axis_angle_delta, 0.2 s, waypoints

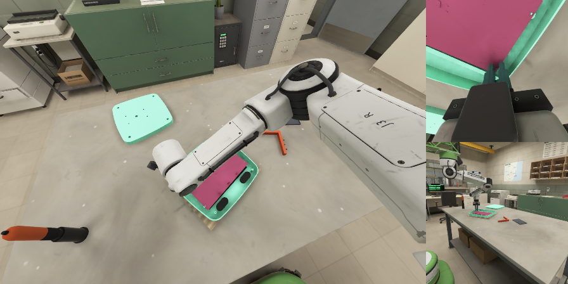R 710 214 803, 0 0 -100, -92 39 0, 12. Base. Head -20 56. Camera 509 171 1360, 52 -19 -83, -34 -94 0

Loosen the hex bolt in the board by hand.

position: 0.0 0.0 -0.1; rotation: 0.00 0.00 -1.00 14.5
base: 0.0 0.0 0.0
